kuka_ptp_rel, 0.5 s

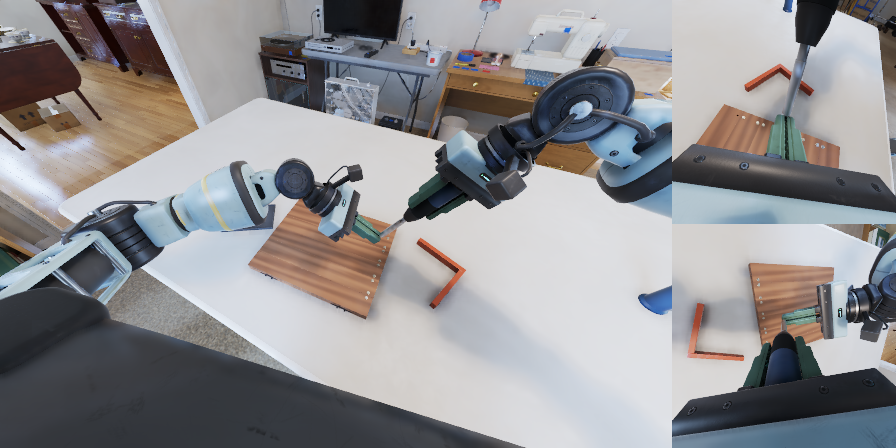R joints 122 37 -82 102 -74 72 -116, 508 -64 986, 0 50 -87, 0 87 50, 32. L joints 89 35 -66 101 97 -55 141, 507 10 876, 0 -79 -61, -100 0 0, 2. Torso joints 372. Base. Head 14 50. Camera 201 19 1269, 62 16 -77, 24 -97 0

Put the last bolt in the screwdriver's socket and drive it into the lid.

R: PTP_REL {A1 -0.18, A2 0.20, A3 -0.04, A4 0.64, A5 -0.27, A6 -0.23, A7 0.40}
R: GRIP(0.0)
L: GRIP(0.0)
